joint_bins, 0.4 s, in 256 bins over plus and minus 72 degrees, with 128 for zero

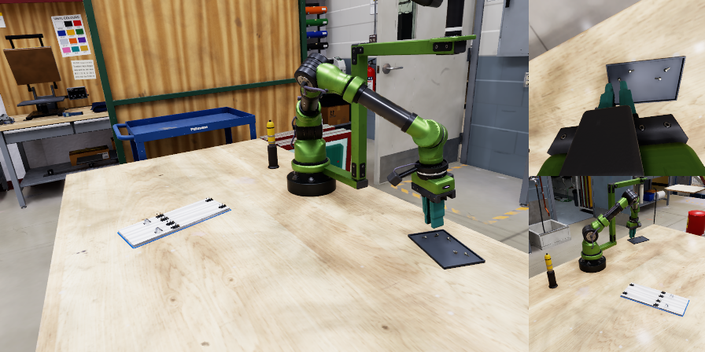R joints -57 49 54 96 -56 63 -62, -61 459 47, -13 3 -99, 22 98 0, 13. Camera 621 1013 473, -38 -86 -33, -90 43 -8

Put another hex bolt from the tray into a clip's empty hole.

127 140 137 123 112 137 122 36
